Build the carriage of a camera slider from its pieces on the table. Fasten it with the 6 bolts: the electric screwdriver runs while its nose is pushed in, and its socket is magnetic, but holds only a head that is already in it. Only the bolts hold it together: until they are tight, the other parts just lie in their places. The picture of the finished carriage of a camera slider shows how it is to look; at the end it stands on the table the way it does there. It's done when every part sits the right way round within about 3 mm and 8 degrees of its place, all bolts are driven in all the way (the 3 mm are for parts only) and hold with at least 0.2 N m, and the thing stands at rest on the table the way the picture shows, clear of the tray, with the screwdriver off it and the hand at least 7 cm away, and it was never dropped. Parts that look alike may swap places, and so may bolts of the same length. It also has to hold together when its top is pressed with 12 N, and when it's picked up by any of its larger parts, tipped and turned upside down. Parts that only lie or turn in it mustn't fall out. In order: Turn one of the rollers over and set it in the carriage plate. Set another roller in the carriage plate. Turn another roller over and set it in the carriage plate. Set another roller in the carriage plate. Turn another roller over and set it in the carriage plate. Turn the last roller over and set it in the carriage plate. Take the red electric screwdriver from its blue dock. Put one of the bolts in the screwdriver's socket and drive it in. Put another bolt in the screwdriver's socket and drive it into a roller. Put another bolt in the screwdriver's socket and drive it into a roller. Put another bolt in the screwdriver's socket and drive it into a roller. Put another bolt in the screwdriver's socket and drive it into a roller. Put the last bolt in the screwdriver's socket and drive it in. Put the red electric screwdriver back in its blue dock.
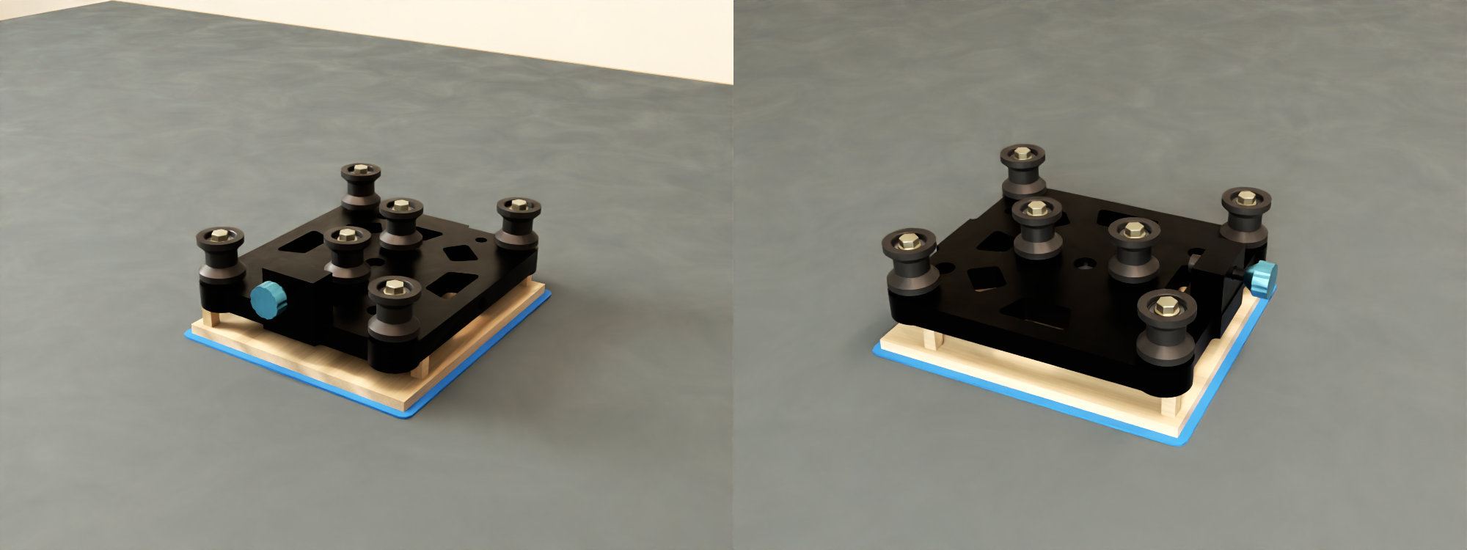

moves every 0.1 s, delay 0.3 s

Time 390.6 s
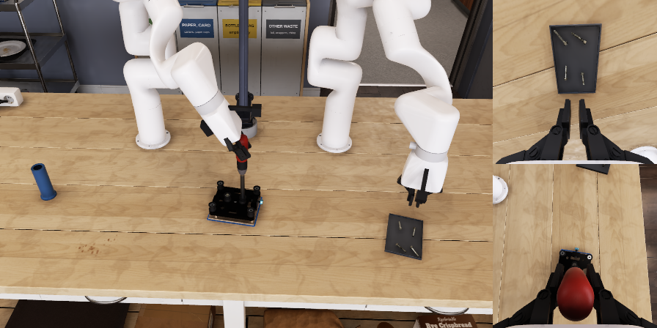C539 R496681483550587497496499400034e420595573 L614711465500600500407500537012e580597551

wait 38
L500500500500500500505
L500501499500494500500
L501503497499486501500
L501505495498476501500
L502505494498467502497
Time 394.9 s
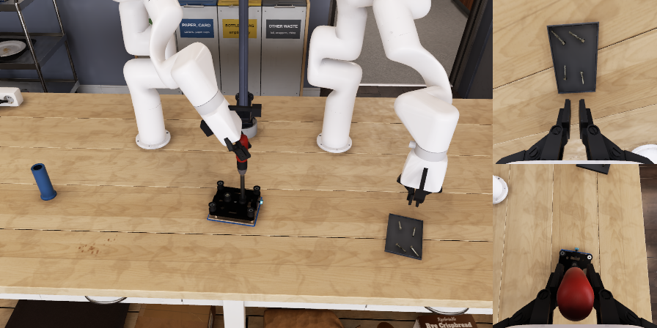C539 R496681483550586497496499400034e420595573 L614711465500600500407500536012e580597551

L501505493498460503500
L502505494497457503500e494502493
L502505495497457503500
L501505496498457504500
L502504495498457505500
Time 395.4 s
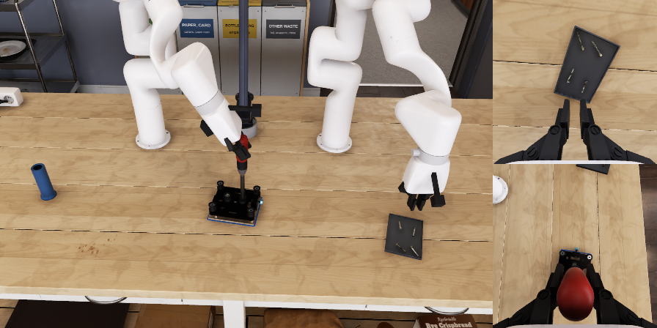C539 R496681483550587497496499400034e420595573 L614713463497600495402497479014e578598547

L501505495498456506500
L501505496499456506500
L500505496499456506500
L500505496499456507500
L501505497499457508496
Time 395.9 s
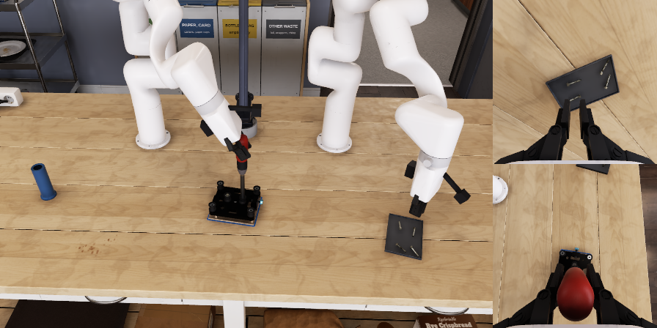C539 R496681483550586497496499400034e420595573 L615716460495599489449488415014e576599544

L501505497500457508500
L500506497500457508500
L500506496500458509500
L502507497500459510500e492504491
L501508498500461510500
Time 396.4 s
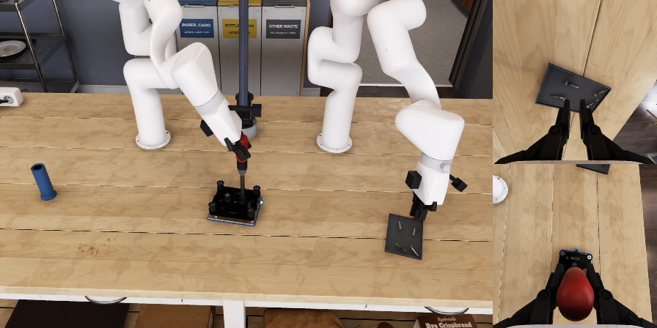C539 R496681483550586497496499400034e420595573 L615719458493598483530486406009e573600541

L500507498501467508500
L500509499501473507500
L500511499500482505500
L500512500500490502500
L499511500
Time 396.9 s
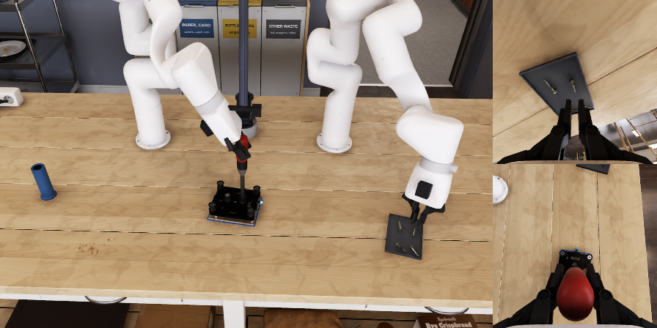C539 R496681483550586497496499400034e420595573 L615722456490597478586497449010e570602536

L500507500500500500500
hold
hold
hold
hold
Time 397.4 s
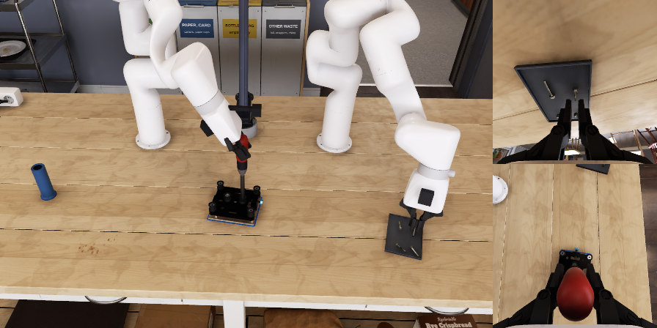C539 R496681483550587497496499400034e420595573 L615727456490597476592500460010e569604532

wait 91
L500502499499500501500
L500505499498500501500
L500506499497500501500
L499506499496500502500
L500505499
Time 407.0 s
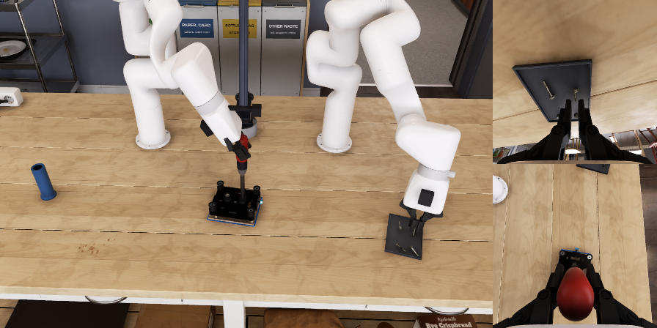C539 R496681483550586497496499400034e420595573 L615728456489596475592500460010e569605531

L500505500
L500504499499500500500
L501505500
L499504500
L500500500
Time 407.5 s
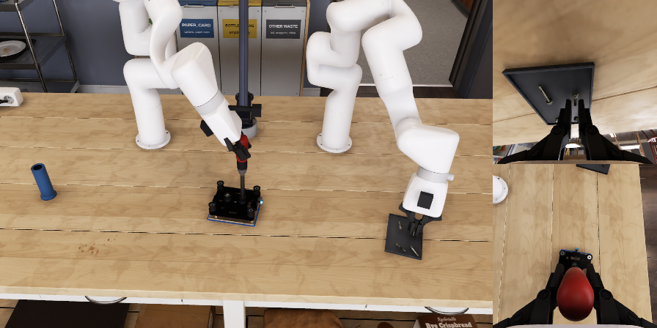C539 R496681483550586497496499400034e420595573 L615731456488595471592500460010e570606530

hold
hold
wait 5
L500500500503500499500
L500500501506500498495
L499500500504500498490
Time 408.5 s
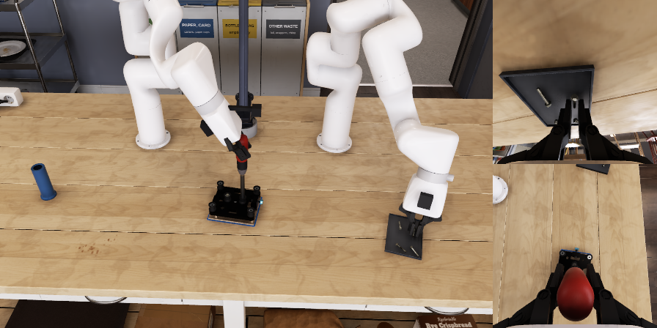C539 R496681483550586497496499400034e420595573 L615731456488595471592500460010e570606529

hold
hold
hold
hold
hold
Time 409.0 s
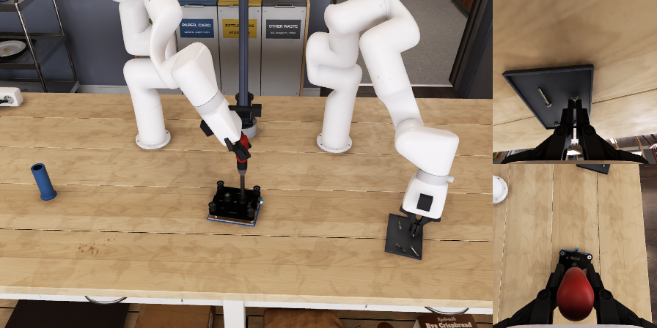C539 R496681483550587497496499400034e420595573 L615731456490597476592500460003e569606529

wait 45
R499507502
R499503502 L500494500
R499497502 L500484500
R500487501 L493475500500505500500
R502477500 L482470502500514501500
R508466494 L472473502499524501500
